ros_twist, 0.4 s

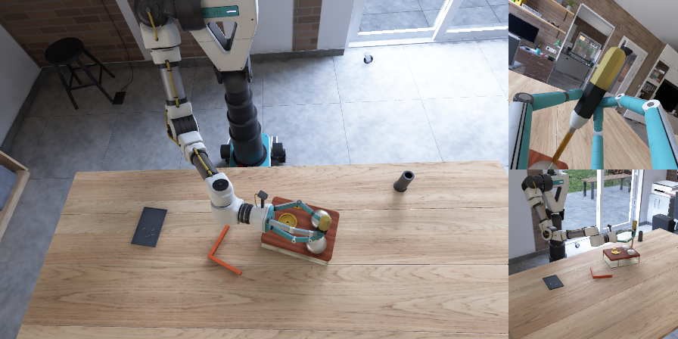R 646 277 1005, 27 96 9, 96 -26 -4, 19, tips 0 -23 198, 4 11 195, -4 12 195. Base. Camera 908 167 1808, -49 -9 -86, -2 100 -9

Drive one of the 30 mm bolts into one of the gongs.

twist: {linear: {x: -0.001, y: -0.001, z: 0.012}, angular: {x: 0.00, y: 0.00, z: 0.00}}
gripper: {position: 0.020}
thumb: {thumb_x: 0.000, thumb_y: 0.000, thumb_z: 0.000}
index: {index_x: 0.000, index_y: 0.000, index_z: 0.000}
middle: {middle_x: 0.002, middle_y: 0.000, middle_z: -0.002}
cmd_vel: {linear: {x: 0.000, y: 0.000}, angular: {z: 0.000}}
